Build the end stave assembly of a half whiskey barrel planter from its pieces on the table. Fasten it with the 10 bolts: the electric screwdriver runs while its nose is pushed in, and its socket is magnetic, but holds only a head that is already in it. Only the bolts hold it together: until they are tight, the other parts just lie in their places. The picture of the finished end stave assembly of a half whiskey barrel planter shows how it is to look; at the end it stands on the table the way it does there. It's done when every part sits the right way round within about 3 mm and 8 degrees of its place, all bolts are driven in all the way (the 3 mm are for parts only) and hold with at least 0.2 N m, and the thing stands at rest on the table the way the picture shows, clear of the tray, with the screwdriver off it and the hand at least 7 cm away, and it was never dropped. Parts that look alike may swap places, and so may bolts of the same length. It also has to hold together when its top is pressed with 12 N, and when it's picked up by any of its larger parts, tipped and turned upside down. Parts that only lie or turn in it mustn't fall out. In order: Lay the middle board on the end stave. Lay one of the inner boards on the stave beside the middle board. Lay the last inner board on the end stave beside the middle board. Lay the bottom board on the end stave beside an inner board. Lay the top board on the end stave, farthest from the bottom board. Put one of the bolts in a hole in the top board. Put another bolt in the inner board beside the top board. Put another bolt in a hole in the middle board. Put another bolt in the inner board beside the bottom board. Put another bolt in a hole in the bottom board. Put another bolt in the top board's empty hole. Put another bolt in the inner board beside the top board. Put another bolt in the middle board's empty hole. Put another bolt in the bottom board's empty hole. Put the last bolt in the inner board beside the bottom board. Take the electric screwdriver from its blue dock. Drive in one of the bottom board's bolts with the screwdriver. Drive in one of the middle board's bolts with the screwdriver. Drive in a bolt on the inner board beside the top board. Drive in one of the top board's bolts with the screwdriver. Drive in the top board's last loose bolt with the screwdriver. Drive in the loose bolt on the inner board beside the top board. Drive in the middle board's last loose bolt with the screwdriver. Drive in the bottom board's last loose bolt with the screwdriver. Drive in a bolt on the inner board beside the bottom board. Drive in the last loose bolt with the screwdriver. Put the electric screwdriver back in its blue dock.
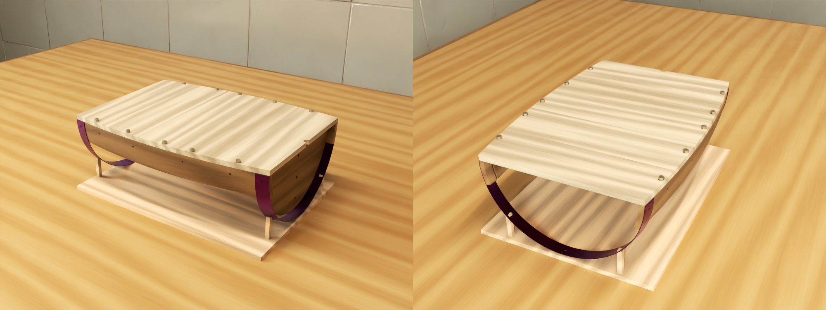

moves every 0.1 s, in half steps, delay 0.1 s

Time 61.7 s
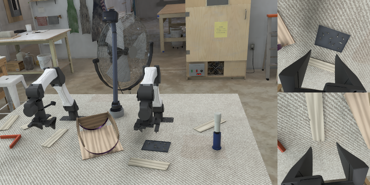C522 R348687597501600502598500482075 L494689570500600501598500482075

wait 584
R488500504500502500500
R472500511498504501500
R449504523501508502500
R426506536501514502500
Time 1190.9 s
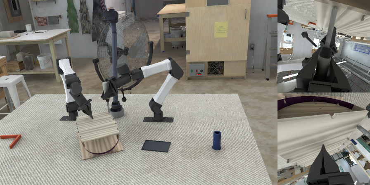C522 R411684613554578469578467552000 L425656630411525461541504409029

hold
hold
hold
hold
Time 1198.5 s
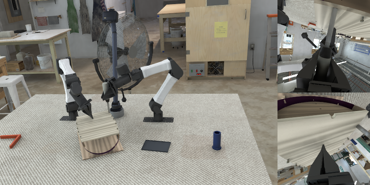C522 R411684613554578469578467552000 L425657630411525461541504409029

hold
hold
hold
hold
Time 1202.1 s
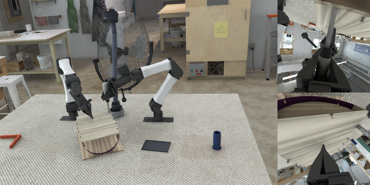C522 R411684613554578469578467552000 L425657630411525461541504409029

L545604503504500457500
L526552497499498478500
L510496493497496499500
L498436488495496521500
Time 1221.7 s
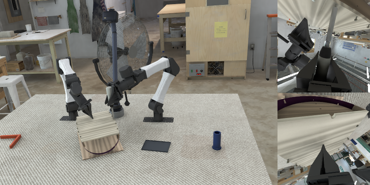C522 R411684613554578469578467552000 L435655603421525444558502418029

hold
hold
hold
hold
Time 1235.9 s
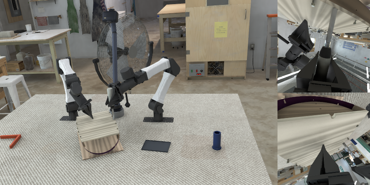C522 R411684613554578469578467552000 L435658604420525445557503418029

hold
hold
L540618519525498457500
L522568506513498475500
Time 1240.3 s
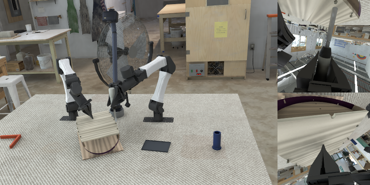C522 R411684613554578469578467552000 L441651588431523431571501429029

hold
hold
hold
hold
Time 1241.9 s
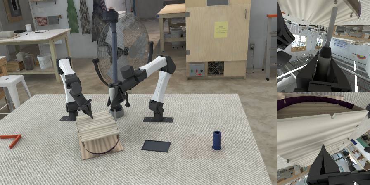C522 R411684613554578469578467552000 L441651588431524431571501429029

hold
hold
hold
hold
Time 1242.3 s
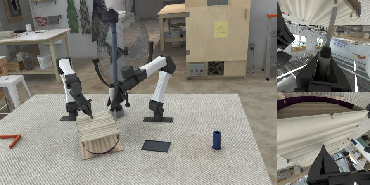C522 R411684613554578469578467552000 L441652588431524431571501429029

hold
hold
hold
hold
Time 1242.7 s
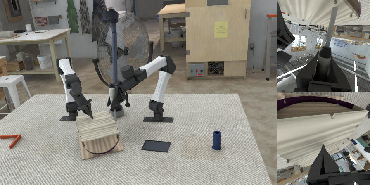C522 R411684613554578469578467552000 L441652588431524431571501429029

hold
hold
hold
hold
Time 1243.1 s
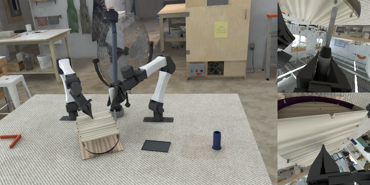C522 R411684613554578469578467552000 L441652588431524431571501429029

hold
hold
hold
hold
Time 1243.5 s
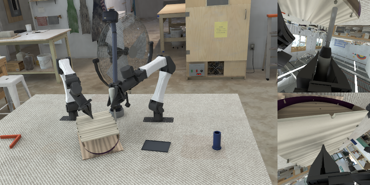C522 R411684613554578469578467552000 L441652588431524431571501429029

hold
hold
hold
hold
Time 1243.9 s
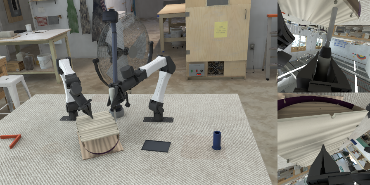C522 R411684613554578469578467552000 L441652588431524431571501429029

hold
hold
hold
hold
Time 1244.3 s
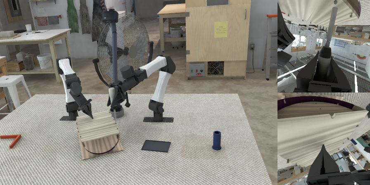C522 R411684613554578469578467552000 L441652588431524431571501429029

hold
hold
hold
hold
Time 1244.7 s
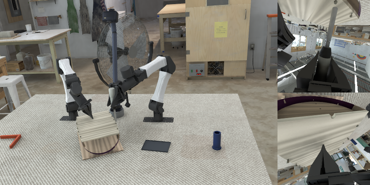C522 R411684613554578469578467552000 L441652588431524431571501429029

hold
hold
hold
hold
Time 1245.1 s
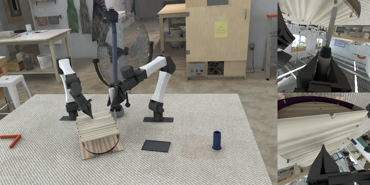C522 R411684613554578469578467552000 L441652588431524431571501429029

hold
hold
hold
hold
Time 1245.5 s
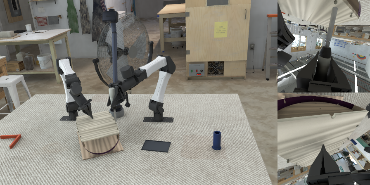C522 R411684613554578469578467552000 L441652588431524431571501429029

hold
hold
hold
hold
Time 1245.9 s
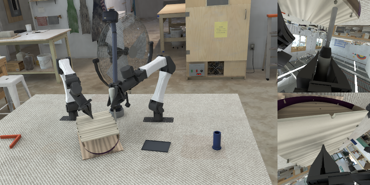C522 R411684613554578469578467552000 L441652588431524431571501429029

hold
hold
hold
hold
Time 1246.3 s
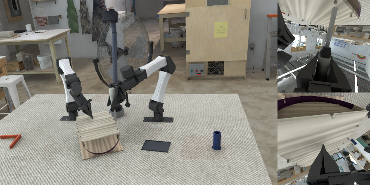C522 R411684613554578469578467552000 L441652588431524431571501429029

hold
hold
hold
hold
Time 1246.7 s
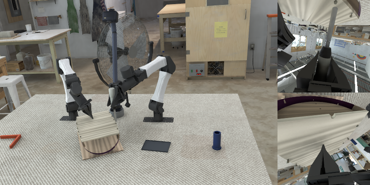C522 R411684613554578469578467552000 L441652588431524431571501429029

hold
hold
hold
hold
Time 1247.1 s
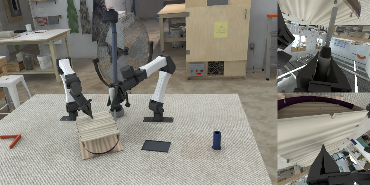C522 R411684613554578469578467552000 L441652588431524431571501429029

hold
hold
hold
hold
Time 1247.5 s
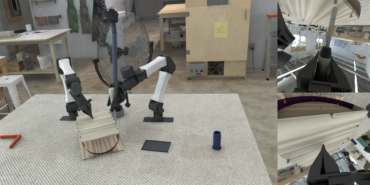C522 R411684613554578469578467552000 L441652588431524431571501429029

hold
hold
hold
hold
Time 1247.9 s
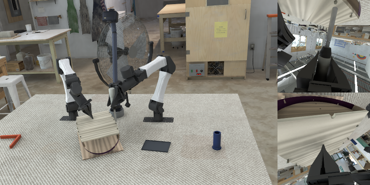C522 R411684613554578469578467552000 L441652588431524431571501429029

hold
hold
hold
hold
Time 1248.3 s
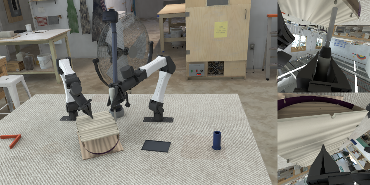C522 R411684613554578469578467552000 L441652588431524431571501429029

hold
hold
hold
hold
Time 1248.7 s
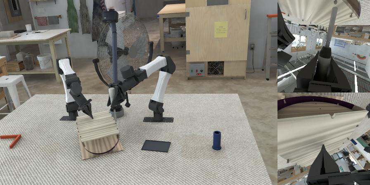C522 R411684613554578469578467552000 L441652588431524431571501429029

hold
hold
hold
hold
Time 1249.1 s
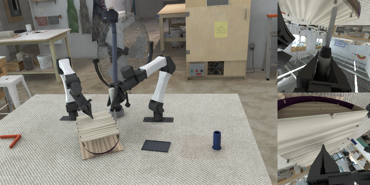C522 R411684613554578469578467552000 L441652588431524431571501429029

hold
hold
hold
hold
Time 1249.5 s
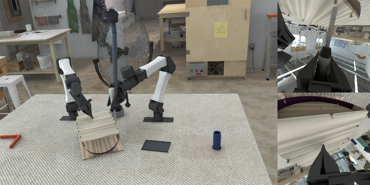C522 R411684613554578469578467552000 L441652588431524431571501429029

hold
hold
hold
hold
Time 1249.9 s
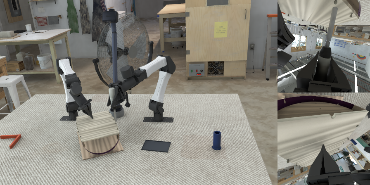C522 R411684613554578469578467552000 L441652588431524431571501429029

L492456493
L485464494490500515500
L487466493
L489464492
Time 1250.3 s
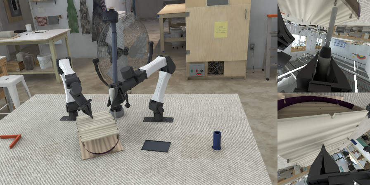C522 R411684613554578469578467552000 L441653588431524432571502429029

hold
L490458494487500514500
L490460494
L492466493489500513500
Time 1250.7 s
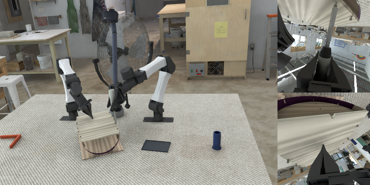C522 R411684613554578469578467552000 L441654588431524432571502429029

L495470496491500509500
L496474500493500508500
L499482503496500505500
L503490501497500504500
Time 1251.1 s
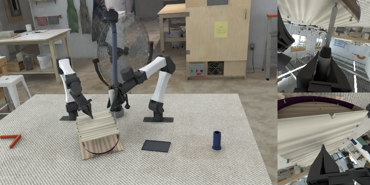C522 R411684613554578469578467552000 L441654588431523432571502429029

L501486497
L493478492494500506500
L491476491
L492476489
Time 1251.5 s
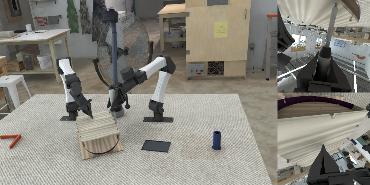C522 R411684613554578469578467552000 L440654588431523431571502429029

L493476490
hold
hold
hold
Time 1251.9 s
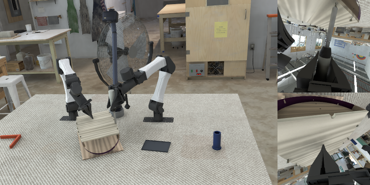C522 R411684613554578469578467552000 L440654587431524431571502430029

hold
hold
hold
hold
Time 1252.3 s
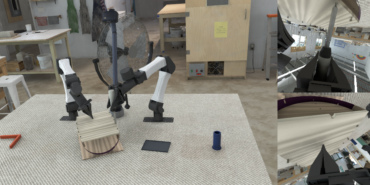C522 R411684613554578469578467552000 L440654587431524432571502429029

hold
hold
hold
hold
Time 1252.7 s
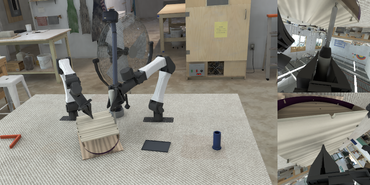C522 R411684613554578469578467552000 L440654587431524432571502429029

hold
hold
hold
hold
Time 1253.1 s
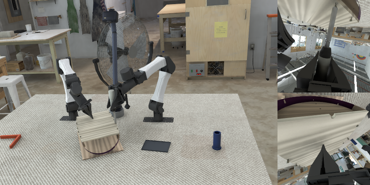C522 R411684613554578469578467552000 L440654587431524432571502429029

hold
hold
hold
hold
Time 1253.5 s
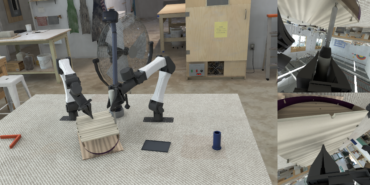C522 R411684613554578469578467552000 L440654587431524432571502429029

hold
hold
hold
hold
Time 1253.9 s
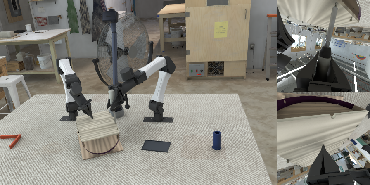C522 R411684613554578469578467552000 L440654587431524432571502429029

hold
hold
hold
hold
